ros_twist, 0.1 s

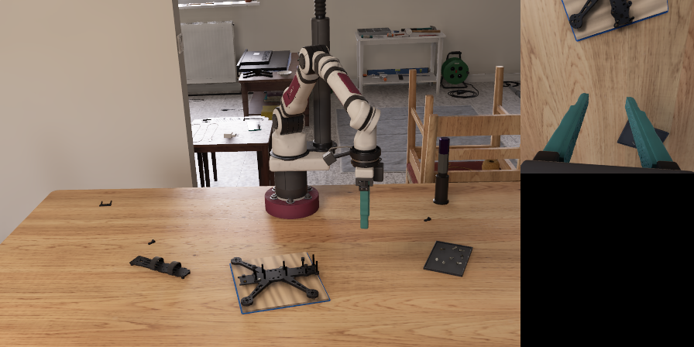R 436 194 184, -1 1 -100, -99 12 2, 51. Camera 1703 94 830, -92 -10 -38, -9 99 -6

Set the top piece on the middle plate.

twist: {linear: {x: 0.074, y: -0.215, z: -0.032}, angular: {x: 0.01, y: 0.00, z: -0.15}}
gripper: {position: 0.049}
